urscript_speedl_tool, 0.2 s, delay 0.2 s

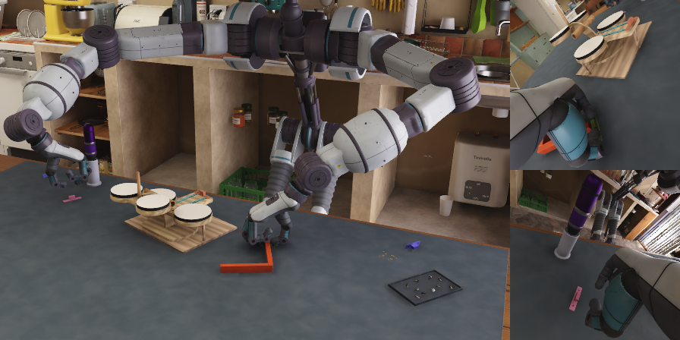R -570 730 1707, 0 100 0, 87 0 49, 11, tips 24 36 134, 26 80 135, 9 54 93. L 34 786 1430, 0 100 0, 99 0 13, 11, tips 24 -36 133, 26 -80 135, 9 -54 93. Base. Camera 1547, 0 37 93, 100 0 0

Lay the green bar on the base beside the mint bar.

speedl(in_tool([0.000, 0.000, 0.000, 0.00, 0.00, 0.00]), a=5) # right
rq_move(232) # right
set_thumb([0.000, 0.000, 0.000]) # right
set_index([0.000, 0.000, 0.000]) # right
set_middle([0.000, 0.000, 0.000]) # right
speedl(in_tool([0.000, 0.000, 0.000, 0.00, 0.00, 0.00]), a=5) # left
rq_move(240) # left
set_thumb([0.000, -0.005, 0.000]) # left
set_index([0.000, 0.000, 0.000]) # left
set_middle([0.000, 0.000, -0.009]) # left
set_base([0.000, 0.000, 0.00])
